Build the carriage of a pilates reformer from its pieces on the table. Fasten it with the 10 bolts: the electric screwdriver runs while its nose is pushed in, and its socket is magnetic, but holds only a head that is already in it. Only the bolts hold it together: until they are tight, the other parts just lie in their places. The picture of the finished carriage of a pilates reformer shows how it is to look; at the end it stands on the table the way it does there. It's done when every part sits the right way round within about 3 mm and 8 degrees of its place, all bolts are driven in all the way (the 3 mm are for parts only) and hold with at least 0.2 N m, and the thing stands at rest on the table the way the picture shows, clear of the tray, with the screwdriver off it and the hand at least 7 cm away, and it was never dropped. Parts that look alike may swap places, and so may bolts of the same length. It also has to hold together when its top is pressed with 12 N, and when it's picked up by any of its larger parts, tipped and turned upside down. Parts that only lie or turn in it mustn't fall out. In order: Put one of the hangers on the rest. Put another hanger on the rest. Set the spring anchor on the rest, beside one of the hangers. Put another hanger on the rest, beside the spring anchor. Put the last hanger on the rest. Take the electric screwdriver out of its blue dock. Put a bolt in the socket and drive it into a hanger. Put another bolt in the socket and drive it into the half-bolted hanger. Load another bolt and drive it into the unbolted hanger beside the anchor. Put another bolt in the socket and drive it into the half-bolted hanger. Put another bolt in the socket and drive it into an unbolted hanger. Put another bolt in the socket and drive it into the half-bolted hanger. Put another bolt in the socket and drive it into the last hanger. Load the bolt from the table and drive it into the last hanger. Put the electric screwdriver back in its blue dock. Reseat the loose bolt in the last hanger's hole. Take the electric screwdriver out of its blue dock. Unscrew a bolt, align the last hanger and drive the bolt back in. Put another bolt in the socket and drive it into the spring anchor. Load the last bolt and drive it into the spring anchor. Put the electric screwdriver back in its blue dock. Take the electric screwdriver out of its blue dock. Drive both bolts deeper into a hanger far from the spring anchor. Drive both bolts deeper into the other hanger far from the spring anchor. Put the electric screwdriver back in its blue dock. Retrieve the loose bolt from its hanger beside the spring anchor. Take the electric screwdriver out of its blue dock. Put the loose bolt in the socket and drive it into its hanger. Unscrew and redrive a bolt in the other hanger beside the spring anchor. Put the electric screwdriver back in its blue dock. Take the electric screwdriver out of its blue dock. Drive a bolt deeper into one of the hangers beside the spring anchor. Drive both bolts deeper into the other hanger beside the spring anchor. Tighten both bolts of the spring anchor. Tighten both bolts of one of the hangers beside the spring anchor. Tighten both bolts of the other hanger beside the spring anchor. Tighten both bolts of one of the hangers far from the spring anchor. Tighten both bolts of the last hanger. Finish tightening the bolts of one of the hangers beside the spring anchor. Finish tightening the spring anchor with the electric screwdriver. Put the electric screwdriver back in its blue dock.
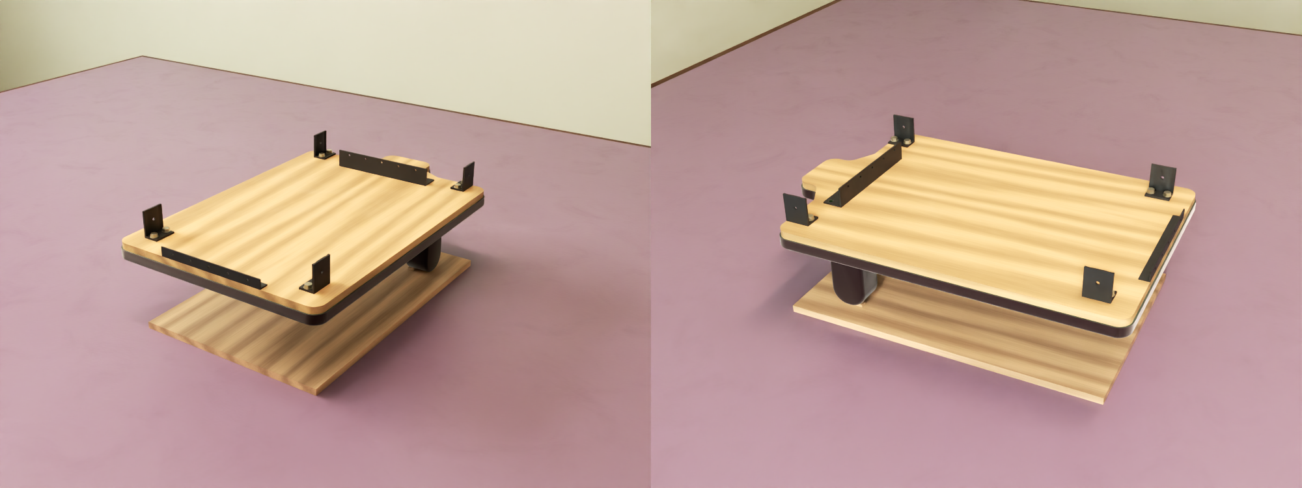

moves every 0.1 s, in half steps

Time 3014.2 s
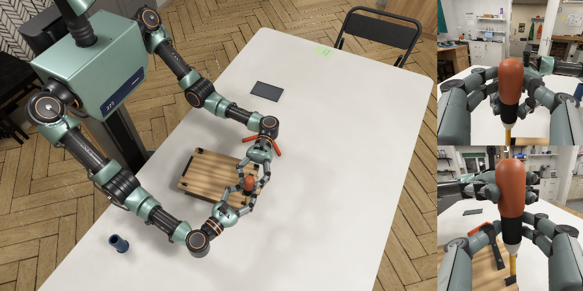C556 R513723354566502575575500434022t500482644i512522646m488521647e410713355 L516710355465498406406499535027t500523645i512479645m488479645e471710456

R497498500i500471488 L499498506
R499494498 L499494506
R499492498 L499492506
R496490498 L498490504
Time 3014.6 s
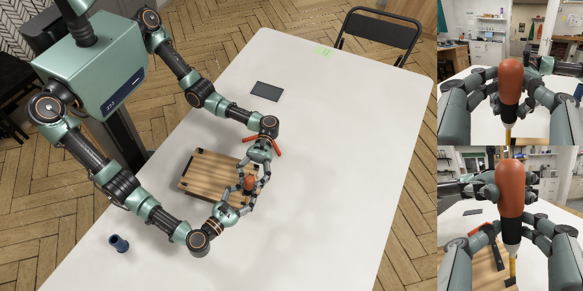C556 R514722354566503575575500434022t500482645i512521646m488521647e410713355 L516710355465498406406498535027t500523645i512478645m488479645e471710456

Ri500472488
hold
R496496498 L498496504
hold
